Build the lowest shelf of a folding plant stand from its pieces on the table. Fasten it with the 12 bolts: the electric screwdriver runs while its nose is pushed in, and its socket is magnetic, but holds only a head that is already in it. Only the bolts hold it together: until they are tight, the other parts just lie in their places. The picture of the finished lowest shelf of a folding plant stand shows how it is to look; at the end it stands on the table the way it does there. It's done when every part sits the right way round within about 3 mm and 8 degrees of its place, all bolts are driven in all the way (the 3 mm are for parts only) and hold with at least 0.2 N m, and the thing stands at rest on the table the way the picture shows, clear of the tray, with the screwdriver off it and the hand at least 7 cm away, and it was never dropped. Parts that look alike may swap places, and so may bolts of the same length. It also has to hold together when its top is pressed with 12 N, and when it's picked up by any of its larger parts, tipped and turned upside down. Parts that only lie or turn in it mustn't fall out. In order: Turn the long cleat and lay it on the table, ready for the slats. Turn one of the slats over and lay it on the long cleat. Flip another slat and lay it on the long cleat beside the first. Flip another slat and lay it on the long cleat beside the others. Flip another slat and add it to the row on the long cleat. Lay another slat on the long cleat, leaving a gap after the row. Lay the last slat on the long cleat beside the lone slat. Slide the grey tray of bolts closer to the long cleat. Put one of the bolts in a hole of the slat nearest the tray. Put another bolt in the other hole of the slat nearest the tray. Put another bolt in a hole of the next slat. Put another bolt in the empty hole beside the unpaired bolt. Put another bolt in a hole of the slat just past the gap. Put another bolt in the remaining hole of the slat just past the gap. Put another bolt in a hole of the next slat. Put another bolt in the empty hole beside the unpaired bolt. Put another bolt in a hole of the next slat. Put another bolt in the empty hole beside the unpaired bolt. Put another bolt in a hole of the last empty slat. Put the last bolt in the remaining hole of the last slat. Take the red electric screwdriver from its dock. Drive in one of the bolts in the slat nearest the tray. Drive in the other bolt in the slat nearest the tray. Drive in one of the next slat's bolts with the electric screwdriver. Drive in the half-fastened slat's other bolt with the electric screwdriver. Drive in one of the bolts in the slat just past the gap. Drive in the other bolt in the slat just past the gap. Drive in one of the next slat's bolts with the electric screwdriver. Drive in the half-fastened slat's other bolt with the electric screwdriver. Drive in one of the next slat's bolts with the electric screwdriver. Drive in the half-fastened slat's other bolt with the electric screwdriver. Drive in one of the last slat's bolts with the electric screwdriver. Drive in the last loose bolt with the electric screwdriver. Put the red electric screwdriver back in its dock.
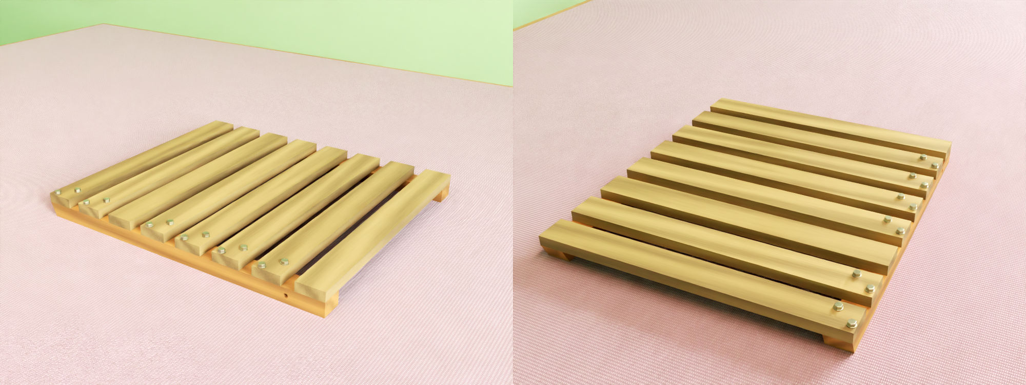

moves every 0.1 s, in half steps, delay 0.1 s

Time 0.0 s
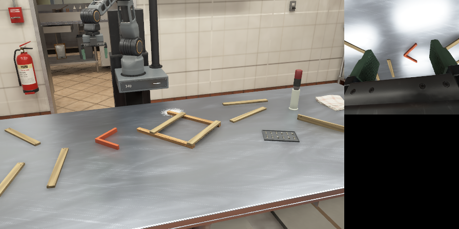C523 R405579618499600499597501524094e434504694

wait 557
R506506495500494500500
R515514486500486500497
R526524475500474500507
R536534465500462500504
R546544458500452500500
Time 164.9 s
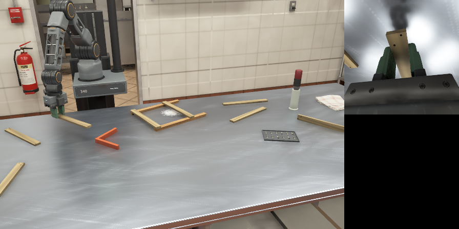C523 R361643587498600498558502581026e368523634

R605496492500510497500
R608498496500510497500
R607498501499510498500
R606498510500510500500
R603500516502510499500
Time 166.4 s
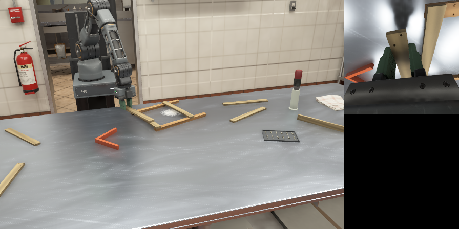C523 R442641607500600499578501562026e410522644

R576496570502510499500
R565508561500508500500
R547528542500506500500
R527538522
R510536507
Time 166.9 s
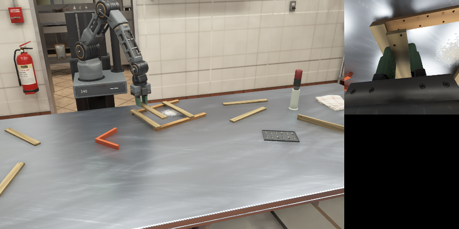C523 R458643621499600499582501557026e420524652

R501524502
R499510498
hold
R500500500
hold
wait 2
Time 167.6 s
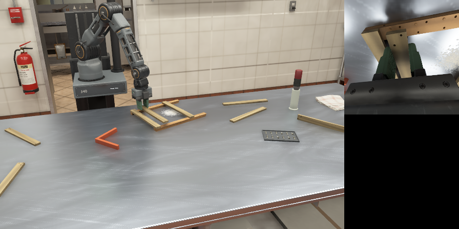C523 R459649622500600500583501556026e423528650

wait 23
R500502500
R497512500
R496520501503500500500
R497518500
R499510498501500502500
R500508500
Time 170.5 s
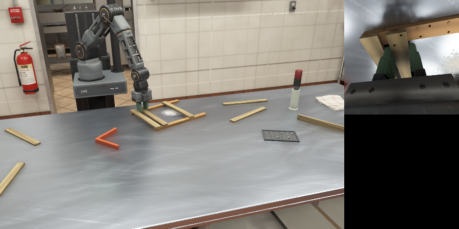C523 R458652622499600501583500556026e424530649

R500508503
hold
hold
R498504501
R498504501503504500500
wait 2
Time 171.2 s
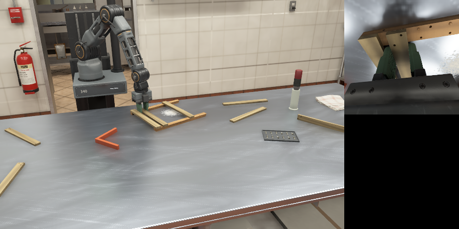C523 R459653622499600500583500556026e425530648

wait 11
R498504501501502502515
R498504501501502502503
hold
hold
hold
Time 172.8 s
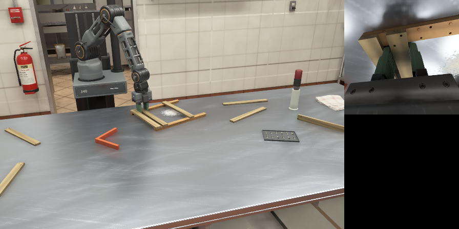C523 R458653622499600501583501556033e425531648

hold
hold
hold
hold
hold
